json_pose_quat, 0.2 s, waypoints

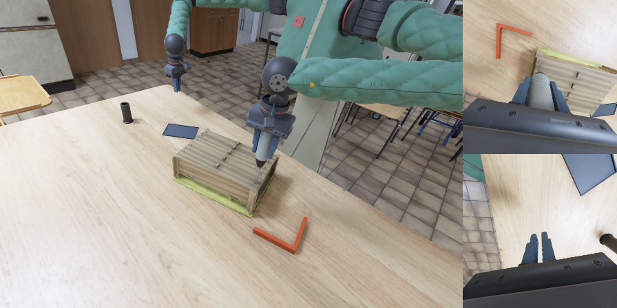R 606 -312 123, 0 0 -100, 88 47 0, 9. L 642 370 230, 2 0 -100, 48 -88 1, 37. Base. Camera 1028 725 621, -48 -61 -63, -83 55 9
{"right": {"position": [0.606, -0.312, 0.123], "rotation": [0.000, 0.514, 0.858, 0.000], "gripper": 0.009}, "left": {"position": [0.642, 0.370, 0.230], "rotation": [0.001, 0.969, 0.246, 0.012], "gripper": 0.037}, "base": [0.000, 0.000, 0.000]}

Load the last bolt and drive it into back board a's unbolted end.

{"right": {"gripper": 0.010}, "left": {"position": [0.642, 0.370, 0.232], "rotation": [0.001, 0.969, 0.246, 0.007], "gripper": 0.027}}
